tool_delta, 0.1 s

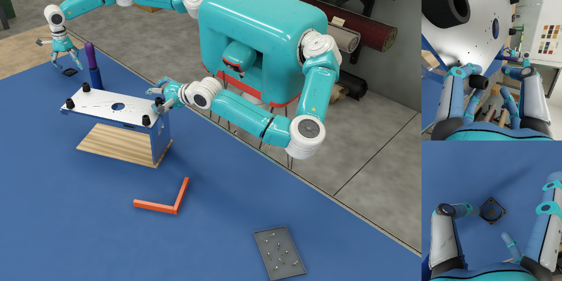R -602 866 1463, 0 100 0, 58 0 81, 55, tips 0 -34 115, 96 0 108, 0 34 115, -96 0 109. L -165 713 1013, -74 42 52, -65 -64 -40, 49, tips 0 31 123, 31 0 123, 0 -31 123, -31 0 123. Base. Camera 910, 0 66 75, 100 -1 0

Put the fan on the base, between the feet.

R500500500500500500501t500500500i500500500m500501500r499500499 L495504497500500500501t500500501i500500500m500499500r499500500 B500500500
